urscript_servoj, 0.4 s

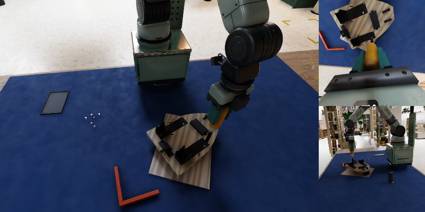R joints -13 33 3 100 -2 47 0, 475 93 247, 0 -1 -100, -29 96 0, 35. Camera 740 -129 633, -65 12 -75, 16 99 2
servoj([-0.2191, 0.5793, 0.0484, 1.7490, -0.0366, 0.8262, -0.0067])
rq_move(161)

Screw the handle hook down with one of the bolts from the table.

servoj([-0.2168, 0.5722, 0.0478, 1.7439, -0.0350, 0.8382, -0.0064])
rq_move(254)
